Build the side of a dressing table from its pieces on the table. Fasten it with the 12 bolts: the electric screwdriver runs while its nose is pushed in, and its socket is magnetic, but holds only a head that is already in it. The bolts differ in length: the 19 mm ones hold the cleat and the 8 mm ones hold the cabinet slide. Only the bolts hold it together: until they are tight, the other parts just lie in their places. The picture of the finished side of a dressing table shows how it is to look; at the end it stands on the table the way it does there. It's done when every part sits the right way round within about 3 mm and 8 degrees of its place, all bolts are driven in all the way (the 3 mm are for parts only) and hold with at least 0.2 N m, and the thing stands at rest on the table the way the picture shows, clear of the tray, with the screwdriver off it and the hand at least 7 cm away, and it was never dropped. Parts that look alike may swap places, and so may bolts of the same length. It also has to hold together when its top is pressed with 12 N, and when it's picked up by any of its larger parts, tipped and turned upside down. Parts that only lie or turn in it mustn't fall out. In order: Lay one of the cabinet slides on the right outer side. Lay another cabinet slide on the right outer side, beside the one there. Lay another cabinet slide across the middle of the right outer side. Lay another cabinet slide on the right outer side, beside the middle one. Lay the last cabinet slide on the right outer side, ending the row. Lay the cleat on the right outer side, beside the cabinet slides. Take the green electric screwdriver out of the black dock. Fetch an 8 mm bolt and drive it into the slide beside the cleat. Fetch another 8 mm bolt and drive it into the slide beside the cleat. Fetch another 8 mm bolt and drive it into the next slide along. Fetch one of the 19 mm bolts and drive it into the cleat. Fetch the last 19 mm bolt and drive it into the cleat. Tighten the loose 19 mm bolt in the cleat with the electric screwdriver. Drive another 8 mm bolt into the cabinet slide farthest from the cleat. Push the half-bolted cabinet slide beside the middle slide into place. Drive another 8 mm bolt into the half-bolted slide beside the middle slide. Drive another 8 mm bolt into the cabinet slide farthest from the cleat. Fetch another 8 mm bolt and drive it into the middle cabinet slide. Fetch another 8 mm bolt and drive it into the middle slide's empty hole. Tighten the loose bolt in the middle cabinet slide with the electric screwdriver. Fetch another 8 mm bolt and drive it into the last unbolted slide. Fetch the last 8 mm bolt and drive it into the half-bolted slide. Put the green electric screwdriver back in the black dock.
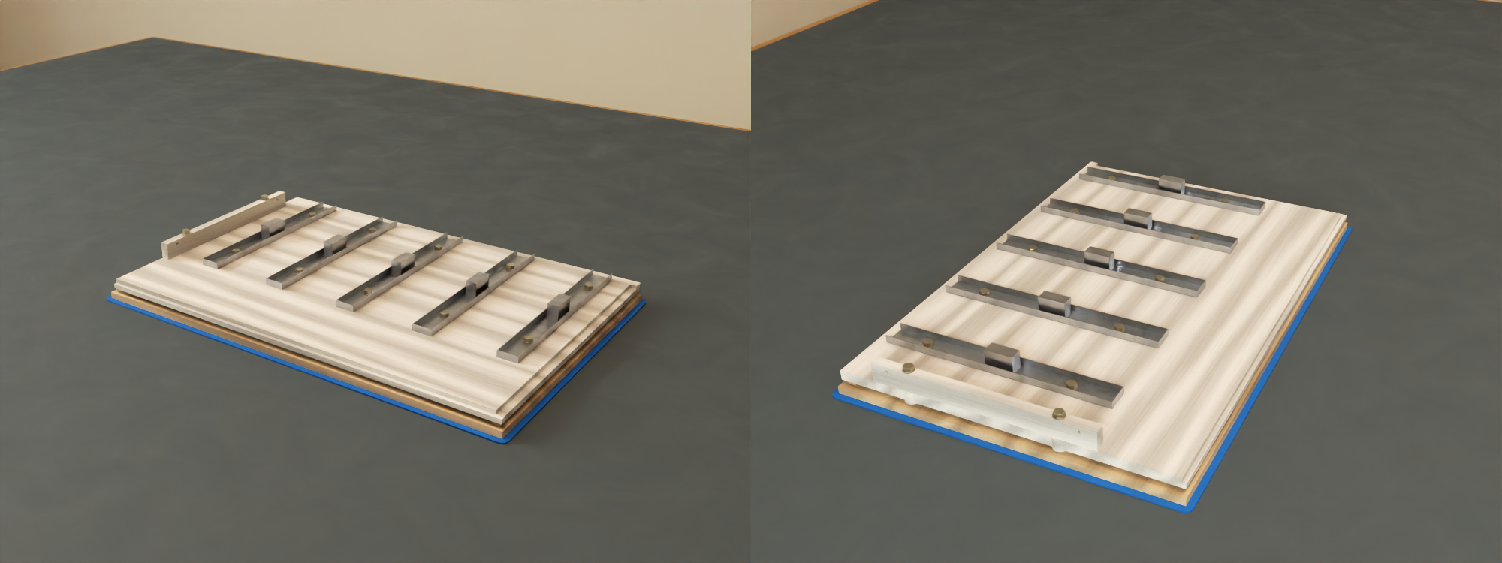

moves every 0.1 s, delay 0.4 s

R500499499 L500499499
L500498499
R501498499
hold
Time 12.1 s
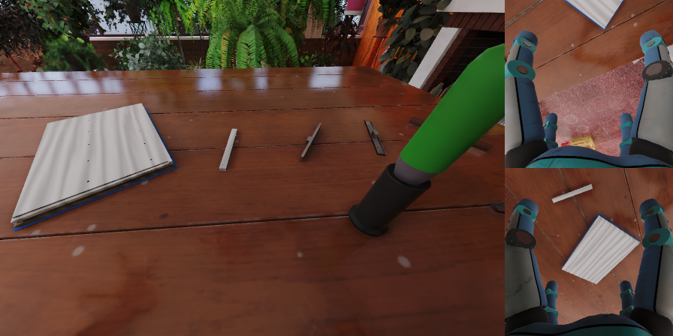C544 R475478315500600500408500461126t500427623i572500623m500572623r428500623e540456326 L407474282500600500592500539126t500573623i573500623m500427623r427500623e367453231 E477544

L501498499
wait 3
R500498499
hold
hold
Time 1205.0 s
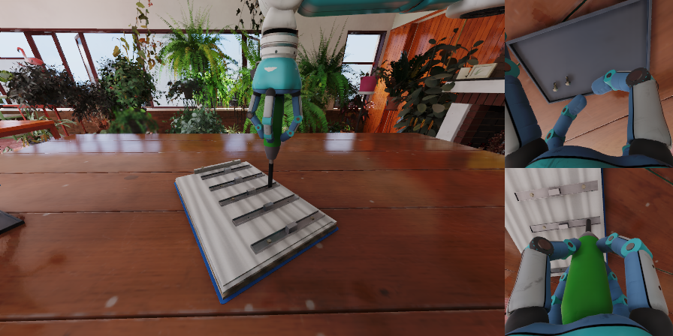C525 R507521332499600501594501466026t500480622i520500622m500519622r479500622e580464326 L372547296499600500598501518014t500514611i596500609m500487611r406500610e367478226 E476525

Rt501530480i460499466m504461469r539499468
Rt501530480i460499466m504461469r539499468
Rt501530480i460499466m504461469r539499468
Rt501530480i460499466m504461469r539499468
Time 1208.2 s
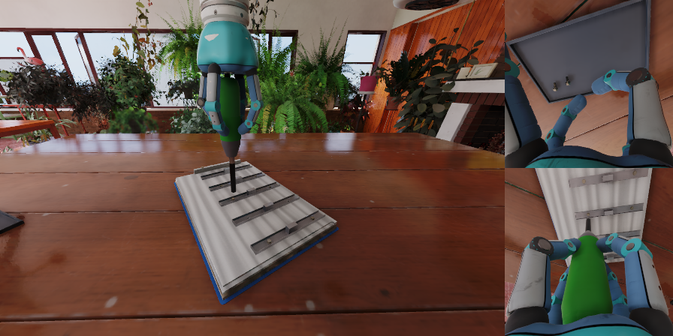C525 R489514318499600501594501466026t500480622i520500622m500519622r479500622e561462327 L372547296499600500598501518014t500514611i596500609m500487611r406500610e367477226 E476525

Rt501530479m504461468
Rt501530479m504461468
Rt501530479m504461468
Rt501530479m504461468
Rt501530479m504461468
Rt501530479m504461468
Rt501530479m504461468
Rt501530479m504461468
Rt501530479m504461468
Rt501530479m504461468
Rt501530479m504461468r539499467
Rt501530479m504461468r539499467
Rt501530479m504461468r539499467
Rt501530479m504461468r539499467
Rt501530479m504461468r539499467
Rt501530479m504461468r539499467
Rt501530479m504461468r539499467
Rt501530479m504461468r539499467
Rt501530479m504461468r539499467
Rt501530479m504461468r539499467
Rt501530479m504461468r539499467
Rt501530479m504461468r539499467
Rt501530479m504461468r539499467
Rt501530479m504461468r539499467
R500501501t501530479m504461468r539499467
R499507503t501530479m504461468r539499467
R500508503t501530479m504461468r539499467
R500506502t501530479m504461468r539499467
R500504501501500500500t501530479m504461468r539499467
R500503499t501530479i460499465m504461468r539499467
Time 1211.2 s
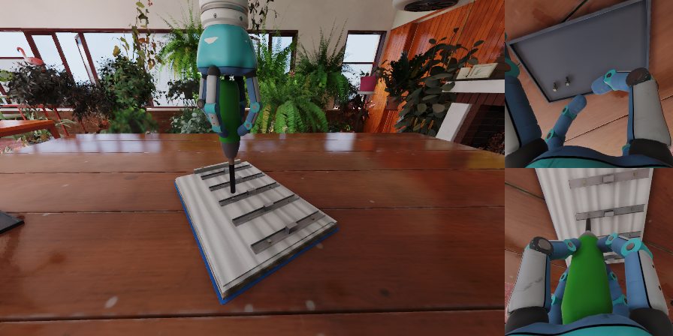C525 R488515318499600501594501466026t500480622i520500622m500519622r479500622e561462327 L372547296499600500598501518014t500514611i596500609m500487611r406500610e367477226 E476525

R500501499t501530479i460499465m504461468r539499467
Rt501530479i460499466m504461468
Rt501530479i460499466m504461468
Rt501530480i460499466m504461469r539499468
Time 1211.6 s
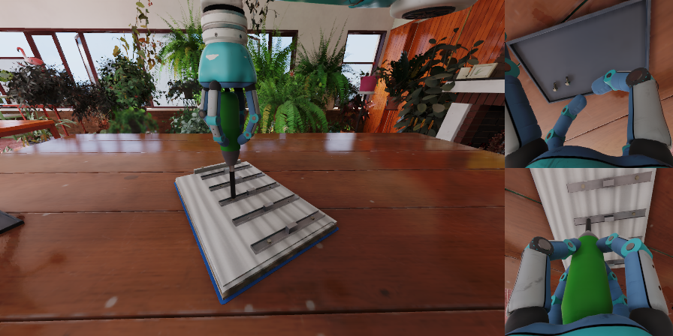C525 R488519319500600501594501466026t500480622i520500622m500519622r479500622e560464327 L372547296499600500598501518014t500514611i596500609m500487611r406500610e367477226 E476525

Rt501530480i460499466m504461469r539499468
Rt501530480i460499466m504461469r539499468
Rt501530479m504461468
Rt501530479m504461468
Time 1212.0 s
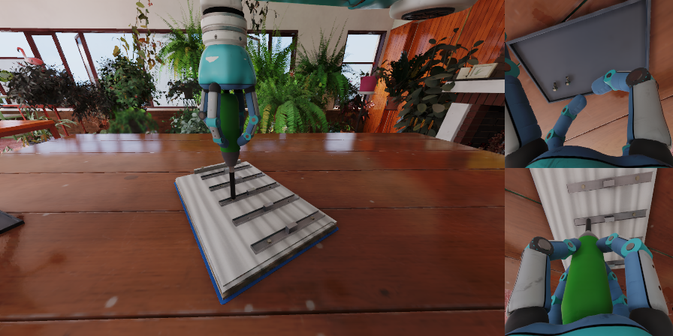C525 R488519319500600501594501466026t500480622i520500622m500519622r480500622e560464327 L372547296499600500598501518014t500514611i596500609m500487611r406500610e367477226 E476525

R501498499t501530480i460499466m504461469
R501496499t501530480i460499466m504461469
R500496499t501530479m504461468
Rt501530479m504461468r539499467
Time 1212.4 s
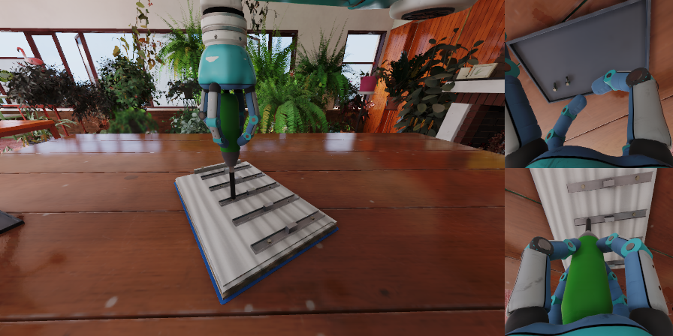C525 R488519319500600501594501466026t500480622i520500622m500519622r480500622e560464327 L372547296499600500598501518014t500514611i596500609m500487611r406500610e367477226 E476525

R500497498t501530479m504461468r539499467
Rt501530479m504461468
R500499499t501530479m504461468
R500500499t501530479m504461468
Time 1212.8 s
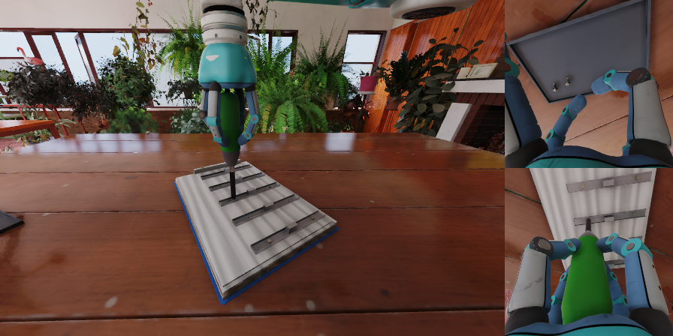C525 R488519319500600501594501466026t500480622i520500622m500519622r479500622e560464327 L372547296499600500598501518014t500514611i596500609m500487611r406500610e367477226 E476525

R500500499t501530479m504461468
Rt501530480i460499466m504461469r539499468
Rt501530480i460499466m504461469
Rt501530480i460499466m504461469r539499468
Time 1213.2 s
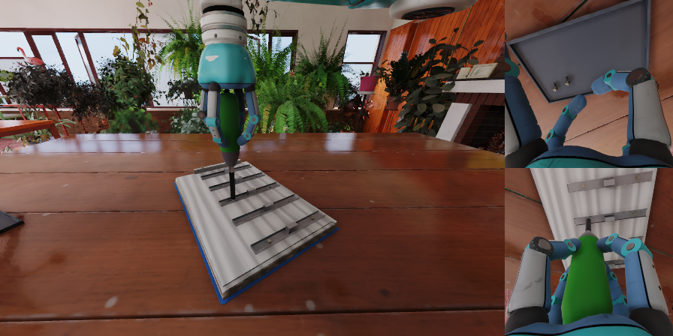C525 R488519319499600501594501466026t500480622i520500622m500519622r480500622e560464327 L372547296499600500598501518014t500514611i596500609m500487611r406500610e367477226 E476525

Rt501530480i460499466m504461469r539499468
Rt501530480i460499466m504461469r539499468
Rt501530480i460499466m504461469r539499468
Rt501530480i460499466m504461469r539499468
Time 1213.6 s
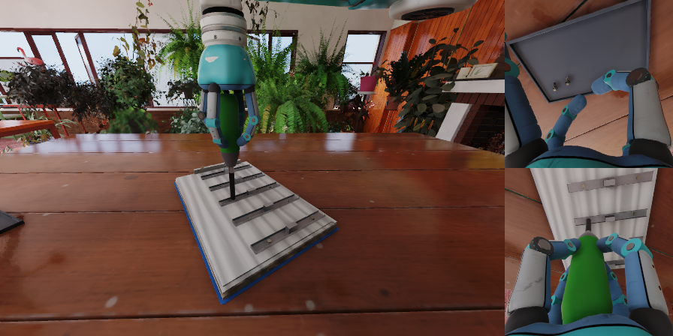C525 R488519319499600501594501466026t500480622i520500622m500519622r480500622e560464327 L372547296499600500598501518014t500514611i596500609m500487611r406500610e367477226 E476525

R501500499t501530480i460499466m504461469r539499468
R501501499t501530480i460499466m504461469r539499468
R501502499t501530479i460499466m504461468
Rt501530479i460499466m504461468
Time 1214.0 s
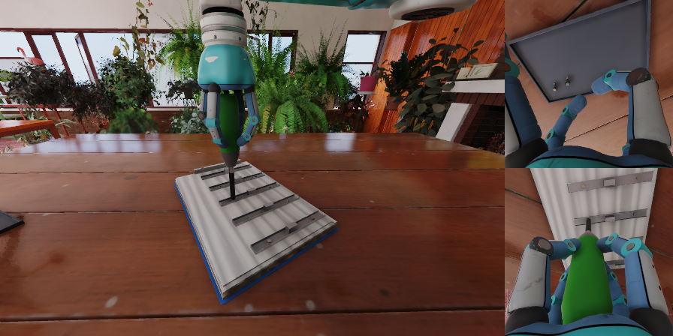C525 R488519319499600501594501466026t500480622i520500622m500519622r480500622e560464327 L372547296499600500598501518014t500514611i596500609m500487611r406500610e367477226 E476525

Rt501530479i460499466m504461468
Rt501530479i460499466m504461468
Rt501530479i460499466m504461468
Rt501530479i460499466m504461468
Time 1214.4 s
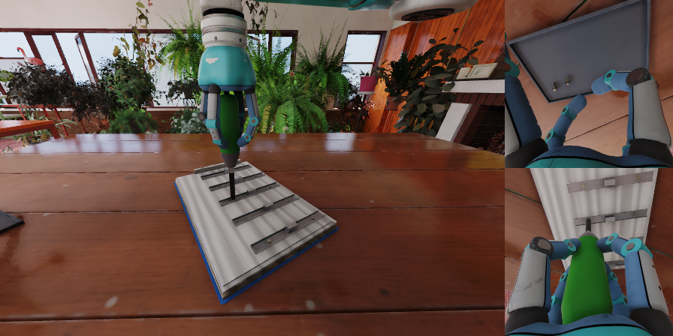C525 R488519319499600501594501466026t500480622i520500622m500519622r480500622e560465328 L372547296499600500598501518014t500514611i596500609m500487611r406500610e367477226 E476525

Rt501530479i460499466m504461468
R500502500t501530479i460499466m504461468
Rt501530479i460499466m504461468
Rt501530479i460499466m504461468
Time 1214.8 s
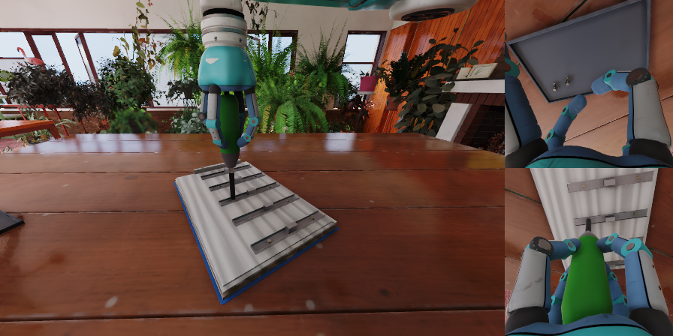C525 R488519319499600501594501466026t500480622i520500622m500519622r480500622e560465328 L372547296499600500598501518014t500514611i596500609m500487611r406500610e367478226 E476525

R501501499t501530479i460499466m504461468
R501501499t501530479i460499466m504461468
R501501499t501530479i460499466m504461468
R501502499t501530479i460499466m504461468
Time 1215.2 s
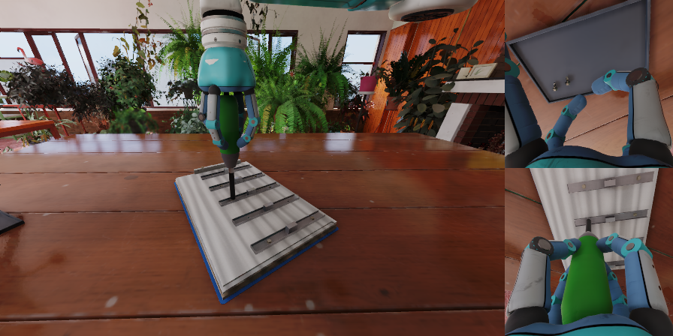C525 R488520319499600501594501466026t500480622i520500622m500519622r480500622e560465328 L372547296499600500598501518014t500514611i596500609m500487611r406500610e367478226 E476525

Rt501530479i460499466m504461468
Rt501530479i460499466m504461468
Rt501530479i460499466m504461468
R501502499t501530479i460499466m504461468
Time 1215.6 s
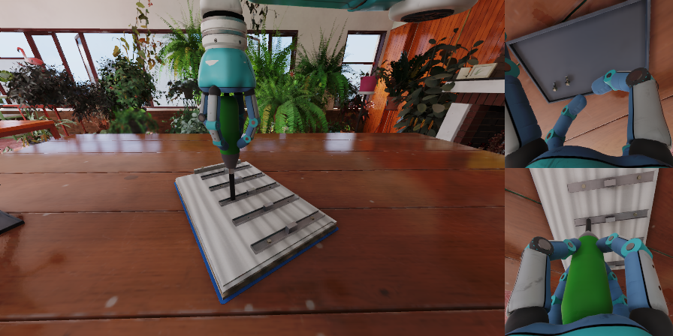C525 R488520319499600501594501466026t500480622i520500622m500519622r480500622e560465328 L372547296499600500598501518014t500514611i596500609m500487611r406500610e367478226 E476525

Rt501530479i460499466m504461468
Rt501530479i460499466m504461468
Rt501530479i460499466m504461468
R501502500t501530479i460499466m504461468
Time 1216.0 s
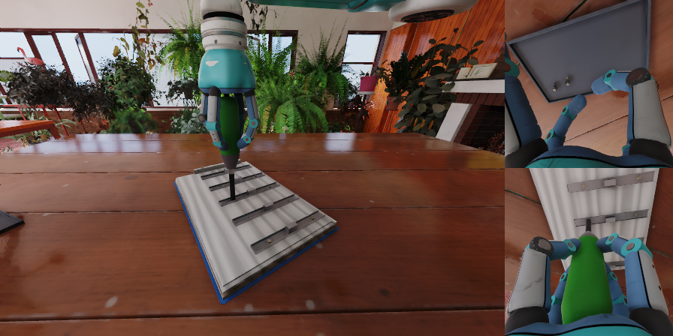C525 R488520319499600501594501466026t500480622i520500622m500519622r480500622e560465328 L372547296499600500598501518014t500514611i596500609m500487611r406500610e367478226 E476525

Rt501530479i460499466m504461468
Rt501530479i460499466m504461468
Rt501530480i460499466m504461469
R501502499t501530480i460499466m504461469
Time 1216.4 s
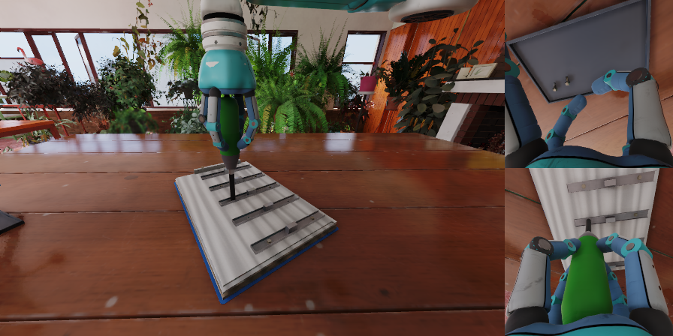C525 R488520319499600501594501466026t500480622i520500622m500519622r480500622e560465328 L372547296499600500598501518014t500514611i596500609m500487611r406500610e367478226 E476525

Rt501530479i460499466m504461468
Rt501530479i460499467m504461468
Rt501530480i460499467m504461469
Rt501530479m504461468
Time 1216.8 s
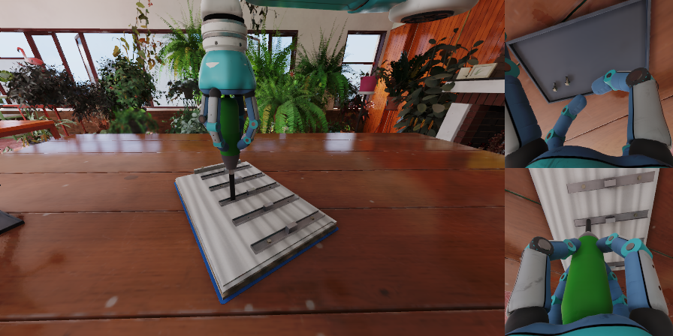C525 R488520319499600501594501466026t500480622i520500622m500519622r480500622e560465328 L372547296499600500598501518014t500514611i596500609m500487611r406500610e367478226 E476525

Rt501530479i460499466m504461468
Rt501530479i460499466m504461468
Rt501530479m504461468
Rt501530480i460499467m504461469
Rt501530480i460499467m504461469
Rt501530479i460499466m504461468
R501501499t501530479i460499466m504461468 L500498500500501500500t500499500m500501500r498500498
R501497499t501530479m504461468 L498498500500506500500t500497498i499500501m500505497r499500499
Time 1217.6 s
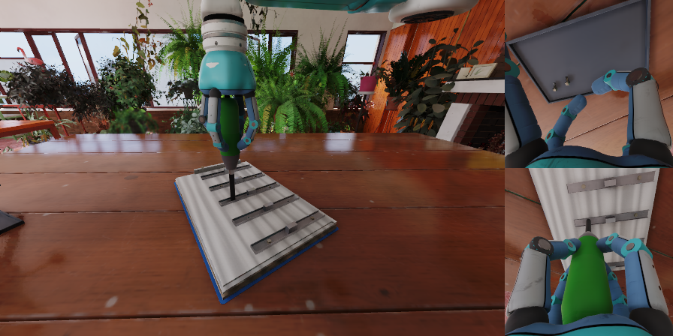C525 R488521319499600501594501466026t500480622i520500622m500519622r479500622e560465328 L372547296499600500598501518014t500514611i596500609m500487611r406500610e367478226 E476525

R500493499t501530480i460499467m504461469 L496498501500512500500t500493496i495500504m500509494r501500501
R500490499t501530479m504461468 L494498501500519500500t500491494m500512491r504500503
R500484499t501530479i460499465m504461468 L493498502500525500500t500501502i501500499m500497503r497500497
R501474499500500500500t501530479m504461468 L492498502500527500500
R499466499t501530479i460499466m504461468 L492499502500527500500i504500497
R494460496t501530479i460499466m504461468 L492499502500525500500t500502501
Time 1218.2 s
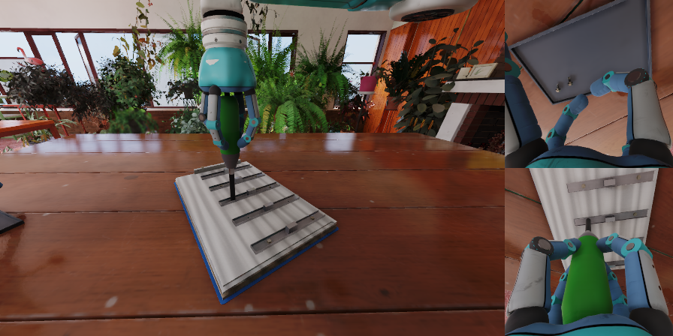C525 R488520319500600501594501466026t500480622i520500622m500519622r479500622e560465328 L371547297500600500600500508006t500511609i595500610m500491608r407500611e367478226 E476525

R487457492t501530479i460499466m504461468 L493499501500520500500
R479457487t501530479i460499466m504461468 L495499500500514500500
R473459483t501530479i460499466m504461468 L498499500500510500500
R470459483t501530480i460499466m504461468
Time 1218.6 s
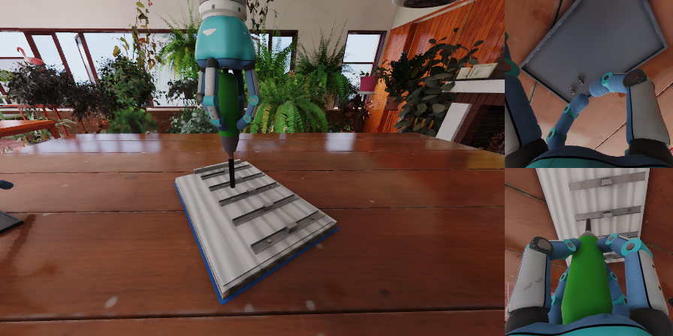C525 R488510319500600501594501466026t500480622i520500622m500519622r479500622e560460327 L367547298500600500595500469008t500511611i596500609m500489610r405500609e368478227 E476525

R471461484t501530480i460499466m504461468
R475465485t501530480i460499466m504461469 L500498499
R480471487t501530479m504461468e478478484
R485478491t501530479m504461468e486478486
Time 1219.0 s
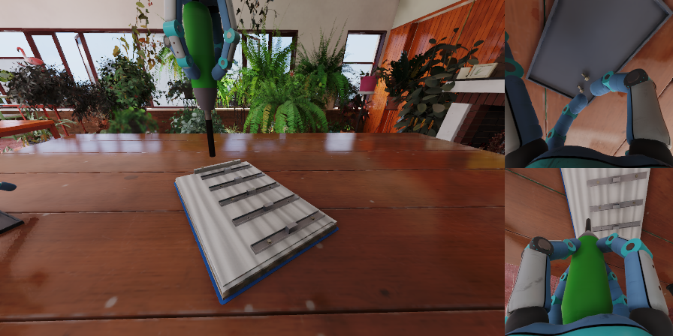C525 R479492314500600501594501466026t500480622i520500622m500519622r480500622e550451324 L365547298500600500585500447010t500512611i597500608m500488611r404500608e368479228 E476525

R490484494t501530479m504461468
R496491496t501530479m504461468
Rt501530479m504461468
Rt501530479m504461468
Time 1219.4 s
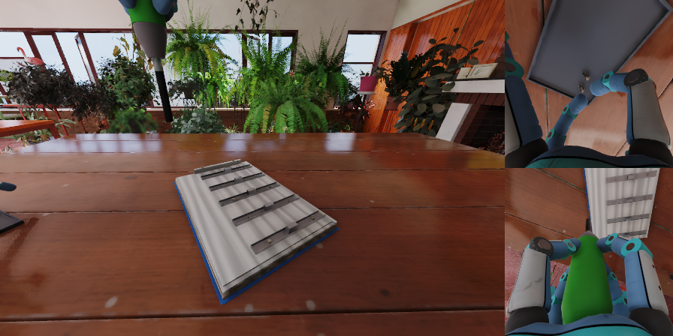C525 R468478308500600501594500466026t500480622i520500622m500519622r480500622e538441317 L365547298500600500585500447010t500512611i597500608m500488611r404500608e368479228 E476525

Rt501530479m504461468
Rt501530480i460499466m504461469
Rt501530479m504461468
Rt501530479m504461468
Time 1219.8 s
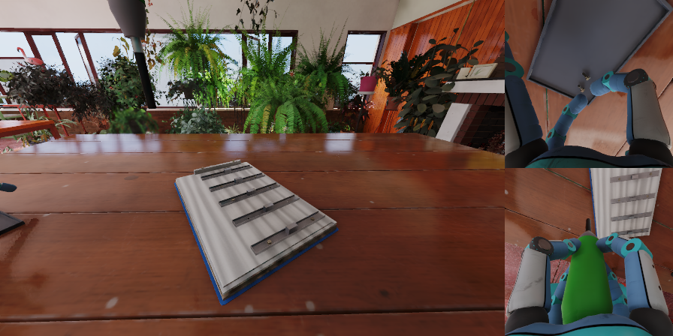C525 R465475306500600501594500466026t500480622i520500622m500519622r480500622e535438314 L365548298500600500585500447010t500512611i597500608m500488611r404500608e368479228 E476525

Rt501530479m504461468
Rt501530479m504461468
Rt501530480i460499466m504461469
Rt501530480i460499466m504461469
Rt501530479m504461468
Rt501530479m504461468
Rt501530479m504461468
Rt501530480i460499466m504461469
Rt501530480i460499466m504461469r538499468
Rt501530479m504461468
Rt501530479m504461468
Rt501530479m504461468
Rt501530479m504461468
Rt501530479m504461468
Rt501530479m504461468
Rt501530479m504461468
Rt501530479m504461468
Rt501530479m504461468
Rt501530479m504461468
Rt501530479m504461468
Rt501530479m504461468
Rt501530479m504461468
Rt501530479m504461468
Rt501530479m504461468
Rt501530479m504461468
Rt501530479m504461468
Rt501530479m504461468
Rt501530479m504461468
Rt501530480i460499466m504461469r538499468
Rt501530480i460499466m504461469r538499468
Rt501530479m504461468
Rt501530479m504461468
Rt501530479m504461468
Rt501530480i460499466m504461469r538499468
Rt501530480i460499466m504461469r538499468
Rt501530479m504461468
Rt501530479m504461468 L501500500501501500500
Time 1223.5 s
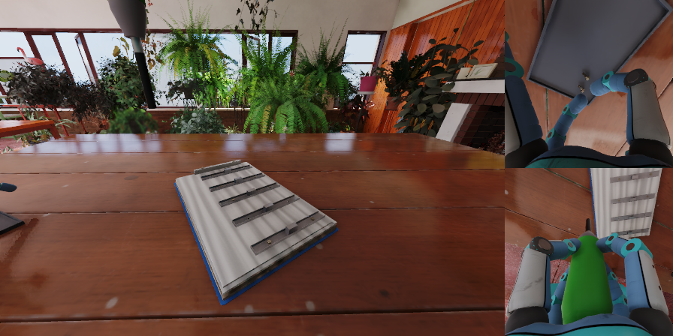C525 R465475306500600501594501466026t500480622i520500622m500519622r480500622e535438315 L365548298500600500585500447010t500512611i597500608m500488611r404500608e368479228 E476525

Rt501530479m504461468 L501505501501503500500
Rt501530480i460499466m504461469r538499468 L501510502500505500500
R500498499t501530480i460499466m504461469r538499468 L502512503500505500500
Rt501530479m504461468 L501511502500503500500
Rt501530479m504461468 L501508500
Rt501530479m504461468 L501506499
Rt501530480i460499466m504461469r538499468 L500503499
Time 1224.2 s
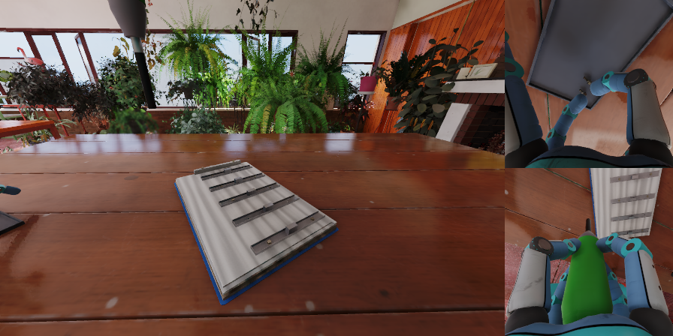C525 R465475306500600501594501466026t500480622i520500622m500519622r480500622e535438315 L365550299500600500582500443010t500512611i597500608m500488611r404500608e369480229 E476525

Rt501530480i460499466m504461469r538499468
Rt501530479m504461468
Rt501530479m504461468
Rt501530479m504461468
